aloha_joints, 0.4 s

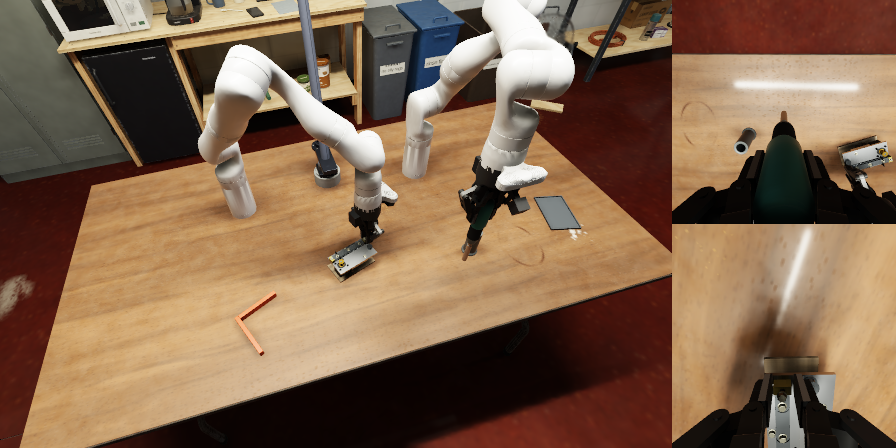R joints 27 44 -37 97 33 50 30, 370 35 87, 1 0 -100, 95 31 1, 21. L joints -10 35 -42 62 23 90 153, 572 230 333, 1 0 -100, 0 -100 0, 35. Camera 1001 -186 923, -64 13 -76, 26 96 -5
[-0.170, 0.602, -0.741, 1.086, 0.399, 1.575, 2.671, 0.42, 0.473, 0.762, -0.643, 1.692, 0.581, 0.878, 0.519, 0.25]

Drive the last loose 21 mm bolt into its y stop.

[-0.169, 0.602, -0.741, 1.082, 0.399, 1.579, 2.671, 0.30, 0.472, 0.768, -0.642, 1.694, 0.579, 0.878, 0.521, 0.24]
